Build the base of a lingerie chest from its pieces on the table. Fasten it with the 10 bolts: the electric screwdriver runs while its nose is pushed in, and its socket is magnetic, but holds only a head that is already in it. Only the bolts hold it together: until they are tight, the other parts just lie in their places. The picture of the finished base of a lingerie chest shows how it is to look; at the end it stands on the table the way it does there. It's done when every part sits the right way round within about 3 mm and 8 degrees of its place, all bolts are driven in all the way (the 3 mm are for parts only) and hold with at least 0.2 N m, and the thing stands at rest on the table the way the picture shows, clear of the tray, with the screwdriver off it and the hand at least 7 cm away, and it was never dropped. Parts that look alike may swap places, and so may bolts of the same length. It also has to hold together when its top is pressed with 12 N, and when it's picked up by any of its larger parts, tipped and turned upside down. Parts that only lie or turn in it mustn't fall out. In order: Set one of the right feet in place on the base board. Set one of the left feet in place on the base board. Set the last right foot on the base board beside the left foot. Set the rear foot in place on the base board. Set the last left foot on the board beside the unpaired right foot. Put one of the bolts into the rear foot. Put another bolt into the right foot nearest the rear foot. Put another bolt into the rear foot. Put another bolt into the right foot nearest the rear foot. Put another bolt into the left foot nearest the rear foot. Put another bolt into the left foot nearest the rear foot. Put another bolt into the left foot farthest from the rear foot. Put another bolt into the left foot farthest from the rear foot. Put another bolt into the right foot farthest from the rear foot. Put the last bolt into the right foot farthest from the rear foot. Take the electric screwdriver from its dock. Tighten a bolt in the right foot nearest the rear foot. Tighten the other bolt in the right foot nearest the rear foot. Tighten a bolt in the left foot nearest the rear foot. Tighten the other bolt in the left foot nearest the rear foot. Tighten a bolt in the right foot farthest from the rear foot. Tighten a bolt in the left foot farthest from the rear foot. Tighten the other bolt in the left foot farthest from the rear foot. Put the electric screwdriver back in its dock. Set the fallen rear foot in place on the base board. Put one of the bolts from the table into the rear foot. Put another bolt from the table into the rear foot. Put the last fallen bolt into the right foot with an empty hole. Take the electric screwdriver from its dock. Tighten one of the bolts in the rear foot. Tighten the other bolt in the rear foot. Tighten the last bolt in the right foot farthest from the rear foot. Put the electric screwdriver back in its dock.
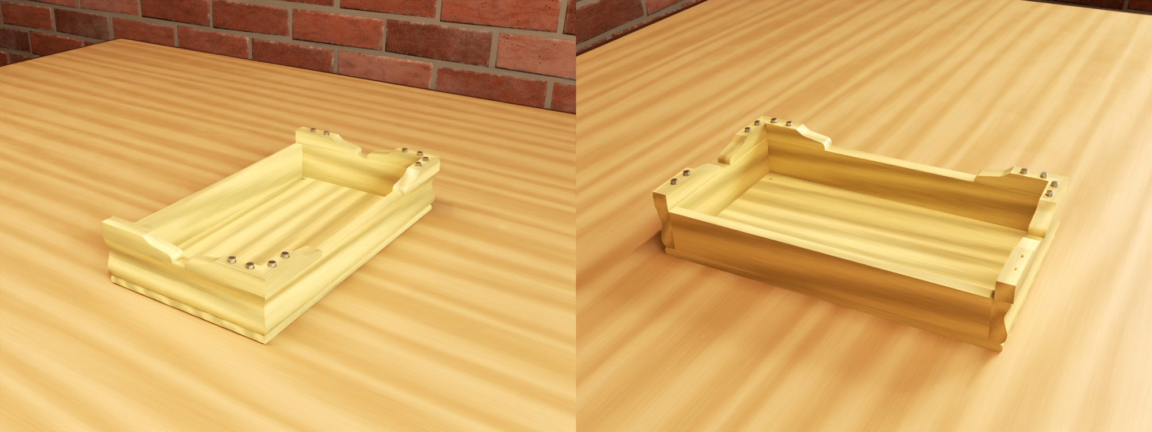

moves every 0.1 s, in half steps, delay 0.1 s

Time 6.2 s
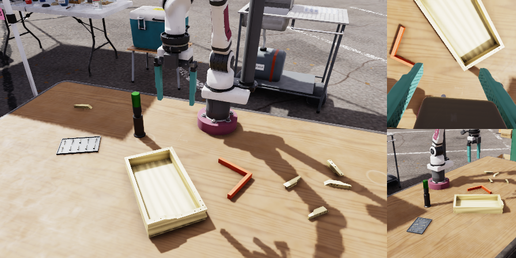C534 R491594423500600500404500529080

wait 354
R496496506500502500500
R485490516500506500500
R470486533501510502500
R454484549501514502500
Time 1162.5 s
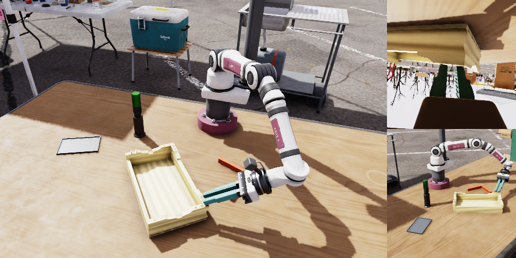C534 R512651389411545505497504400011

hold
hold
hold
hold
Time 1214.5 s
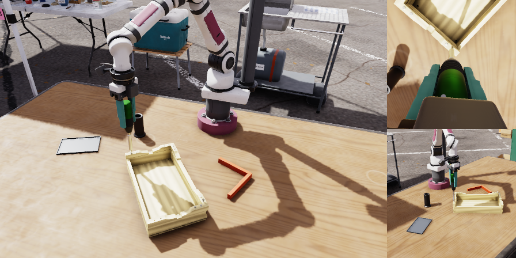C534 R453624441498600501447499415033

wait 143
R500500500
hold
R500502500
hold
hold
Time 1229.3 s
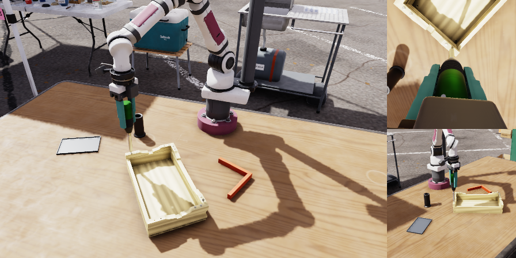C534 R453624441498600501447500415033

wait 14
R500500500499500498500
hold
hold
hold
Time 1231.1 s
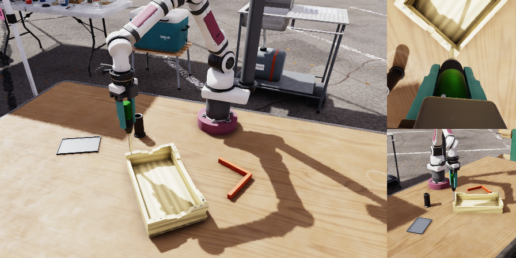C534 R453625441499600500447500415033

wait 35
R497496499
hold
R498498501
hold
hold
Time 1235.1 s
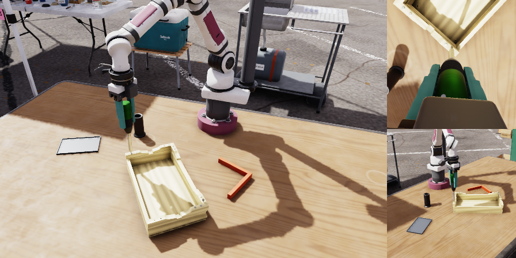C534 R452624441499600500447500415033

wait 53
R500502500
R500506500
R500508500
R500508500
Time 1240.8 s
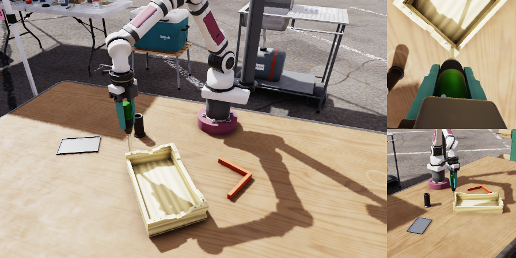C534 R452625441499600500447500415033

R500510500
R500512500
R500508500
hold
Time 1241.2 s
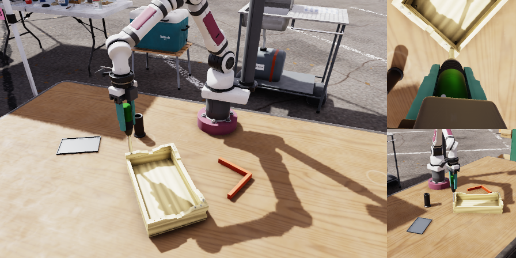C534 R452627441499600500447500415033

R500506500
hold
R500508500
hold
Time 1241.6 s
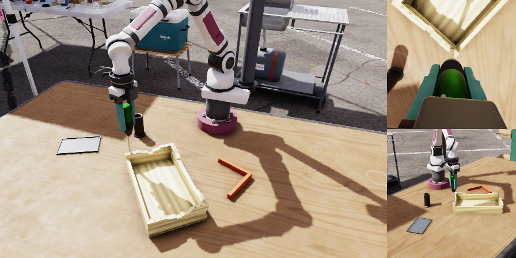C534 R452627441499600500447500415033

hold
hold
R500508500
hold
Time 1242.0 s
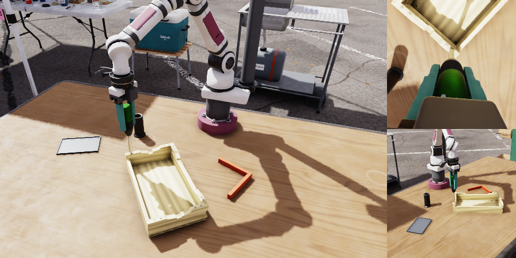C534 R452627441499600501447500415033

hold
hold
hold
R500508500
